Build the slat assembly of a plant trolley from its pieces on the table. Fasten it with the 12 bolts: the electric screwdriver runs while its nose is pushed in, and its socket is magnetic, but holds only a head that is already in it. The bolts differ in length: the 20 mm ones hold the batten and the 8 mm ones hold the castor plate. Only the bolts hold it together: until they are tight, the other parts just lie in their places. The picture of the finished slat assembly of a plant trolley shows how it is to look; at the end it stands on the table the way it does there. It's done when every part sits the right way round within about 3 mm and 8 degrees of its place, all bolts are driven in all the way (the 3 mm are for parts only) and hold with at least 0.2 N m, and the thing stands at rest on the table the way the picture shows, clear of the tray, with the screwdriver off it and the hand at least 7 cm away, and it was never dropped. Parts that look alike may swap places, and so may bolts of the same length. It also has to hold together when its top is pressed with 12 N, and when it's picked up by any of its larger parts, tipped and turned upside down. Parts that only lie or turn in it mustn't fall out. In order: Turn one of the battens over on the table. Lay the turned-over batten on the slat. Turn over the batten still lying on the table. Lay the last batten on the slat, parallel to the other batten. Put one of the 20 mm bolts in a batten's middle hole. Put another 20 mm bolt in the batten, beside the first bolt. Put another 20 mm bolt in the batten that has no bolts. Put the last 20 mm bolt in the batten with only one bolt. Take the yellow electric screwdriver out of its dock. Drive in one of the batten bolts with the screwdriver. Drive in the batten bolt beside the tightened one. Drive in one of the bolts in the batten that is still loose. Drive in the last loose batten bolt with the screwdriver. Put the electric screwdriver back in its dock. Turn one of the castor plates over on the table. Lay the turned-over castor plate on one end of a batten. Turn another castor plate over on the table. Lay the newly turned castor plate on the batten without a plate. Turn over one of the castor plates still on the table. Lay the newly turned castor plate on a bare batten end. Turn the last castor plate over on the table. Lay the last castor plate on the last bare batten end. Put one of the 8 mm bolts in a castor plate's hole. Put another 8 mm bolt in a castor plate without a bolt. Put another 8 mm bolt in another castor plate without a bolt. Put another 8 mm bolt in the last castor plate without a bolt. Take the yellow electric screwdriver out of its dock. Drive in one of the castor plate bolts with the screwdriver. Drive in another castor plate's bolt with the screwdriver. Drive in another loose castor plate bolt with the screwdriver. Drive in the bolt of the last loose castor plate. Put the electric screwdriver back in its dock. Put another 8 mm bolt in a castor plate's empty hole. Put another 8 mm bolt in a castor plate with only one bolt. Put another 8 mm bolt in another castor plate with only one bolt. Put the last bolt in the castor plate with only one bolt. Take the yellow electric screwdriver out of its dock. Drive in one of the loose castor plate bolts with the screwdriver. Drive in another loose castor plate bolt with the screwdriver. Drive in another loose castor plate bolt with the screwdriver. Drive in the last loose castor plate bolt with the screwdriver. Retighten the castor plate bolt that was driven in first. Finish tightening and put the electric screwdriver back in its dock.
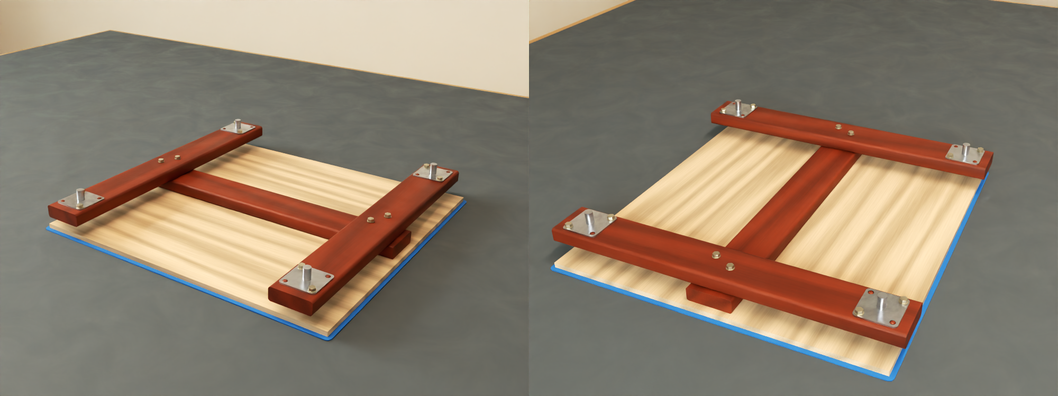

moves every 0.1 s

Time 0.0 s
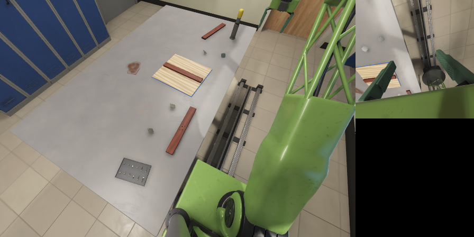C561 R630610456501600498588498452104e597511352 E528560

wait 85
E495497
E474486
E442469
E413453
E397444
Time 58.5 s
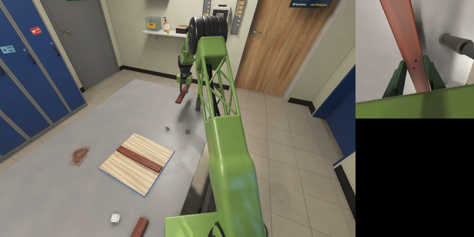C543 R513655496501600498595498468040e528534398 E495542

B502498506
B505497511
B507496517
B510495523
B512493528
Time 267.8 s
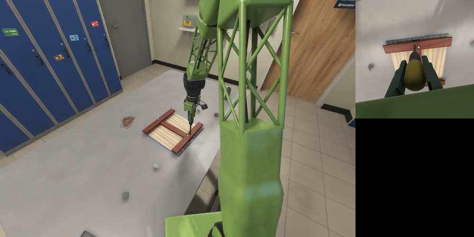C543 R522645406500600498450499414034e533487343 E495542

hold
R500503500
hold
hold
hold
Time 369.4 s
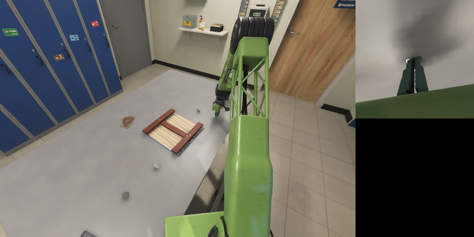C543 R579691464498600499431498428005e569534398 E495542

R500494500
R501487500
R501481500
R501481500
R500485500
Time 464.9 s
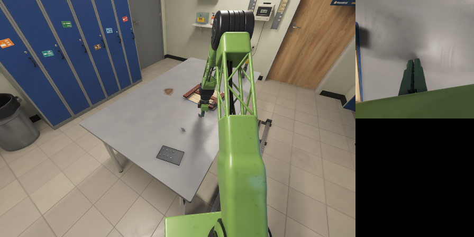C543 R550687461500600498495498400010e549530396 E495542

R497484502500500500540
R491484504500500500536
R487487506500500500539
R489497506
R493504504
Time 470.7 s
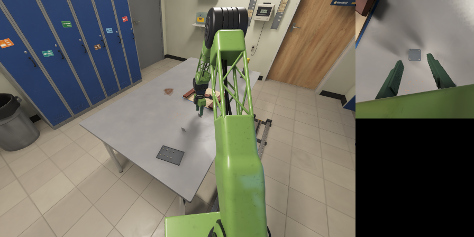C543 R543680463508599492534490406054e543527394 E495542

R500496499494473495500
R499497499494473495500
R499497499493473494500
R499497499492474494500
R500498499491474495500
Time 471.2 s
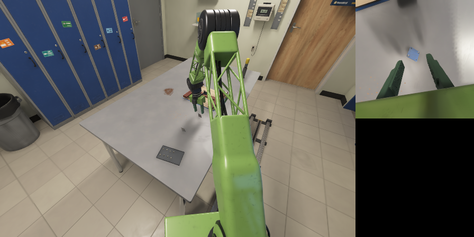C543 R543678462522597488571475434055e537529395 E495542

R500499498491474495504
R499499499490474494500
R499499499489474494500
R499500500489475494500
R499500500489475494500
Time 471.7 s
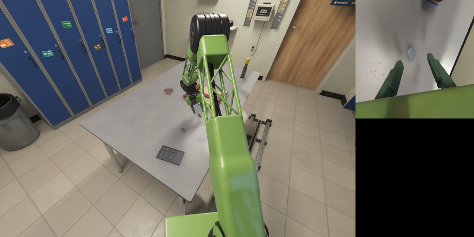C543 R542678461541590484590457488059e530532397 E495542

R500500499488476493500
R501500499487476493503
R500500500486476493500
R500500500486477493500
R499501500485477493500
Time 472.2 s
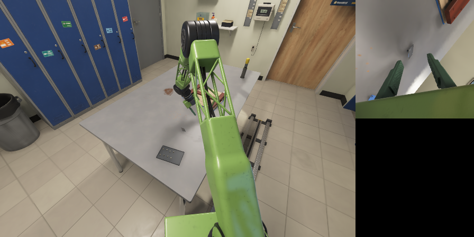C543 R542678461559579485577450540059e522537399 E495542

R499502500484477493503
R500502501484478492496
R500502501484479492500
R499503501483479492500
R499503501482480491500
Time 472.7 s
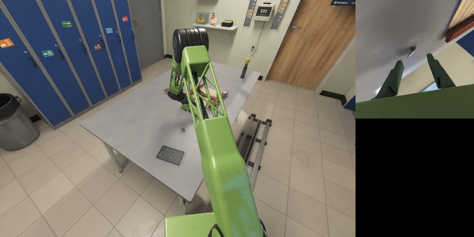C543 R542679461575565490544462581058e514544402 E495542

R499503501482481491500
R499505501481481491500
R500504501481482490500
R499506501482483490500
R498505501485486492500
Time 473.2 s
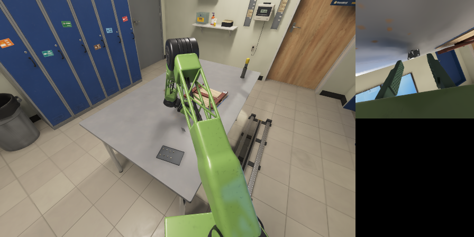C543 R541682461587549498508490599057e506553406 E495542

R499503501489490494500
R500502500493494496500
hold
R500500500
hold
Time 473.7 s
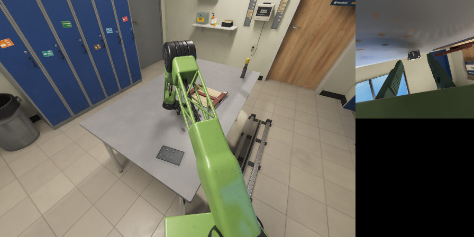C543 R541683462590544500500499600057e503555407 E495542

hold
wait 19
R501501500500500500493
R503504499
R505507499500500500490
R506508500
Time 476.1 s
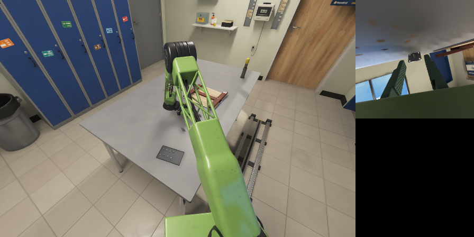C543 R542684461590544500500499600045e504556407 E495542

R506506500500501500495
R506504500
R504503500
hold
R500500500
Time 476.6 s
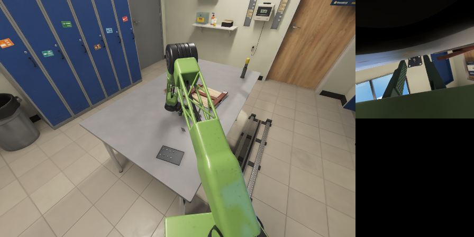C543 R545686461590544500501499600040e505558409 E495542

hold
hold
hold
hold
R500500500500500500491
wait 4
R501496500
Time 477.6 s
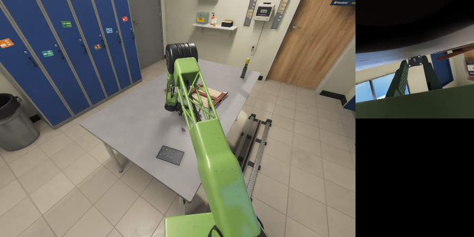C543 R545686461590544500501499600033e505558409 E495542

R501491500
R500488500
R499488500
R500492500
R500497500
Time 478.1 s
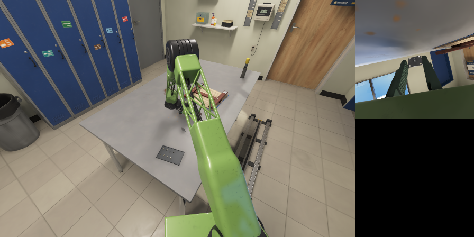C543 R545681461590544500501499600033e506554407 E495542

hold
hold
hold
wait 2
R500500500498501502500
R500500498495503506500
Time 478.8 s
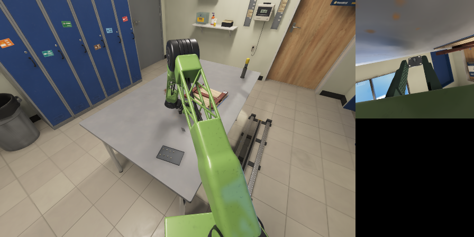C543 R545681461589545498502500600033e507554407 E495542

R501499497491505511500
R500499495487507516500
R499499495486508520500
R499500495486507522500
R498501495487506523500
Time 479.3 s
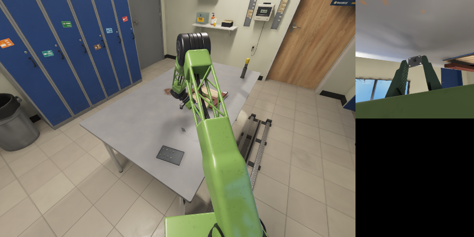C543 R545681459567570473510528596033e517548406 E495542

R497501496488505525500
R497500497490504526500
R497500498492503527500
R496501498494502527500
R496501499496502528500
